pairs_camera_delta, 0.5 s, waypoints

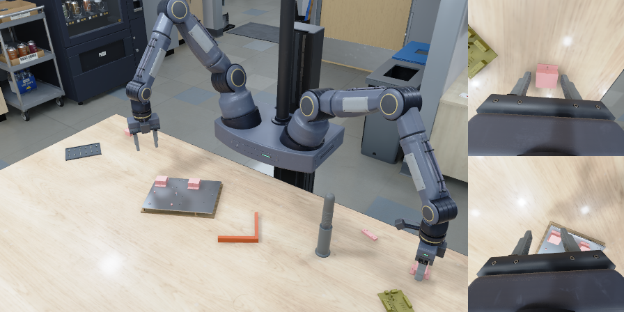R -329 -40 1643, 2 84 55, 94 -20 27, 58. L 554 333 1287, 2 84 54, 49 -48 73, 62. Base. Camera 1007, -2 -84 -54

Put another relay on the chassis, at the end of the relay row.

R: rotation rx=+0.0 ry=+0.1 rz=-0.1 | L: position x=+0 y=+1 z=+0 grip=-40 | base forward=+0 left=+0 turn_left=+0.0
